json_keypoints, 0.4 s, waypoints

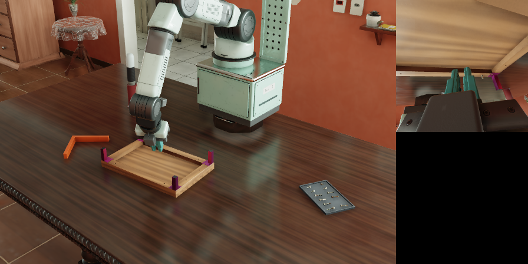R 419 -17 63, -44 -27 -86, 50 -87 2, 11. Camera 1365 983 815, -67 -58 -46, -65 76 0
{"arm": {"points": [471.1, 15.2, 166.2, 411.0, -3.4, 62.8, 426.4, -30.5, 63.4]}}

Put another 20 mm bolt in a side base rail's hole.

{"arm": {"points": [458.3, 101.5, 176.4, 426.8, 82.9, 61.1, 450.2, 64.0, 61.7]}}
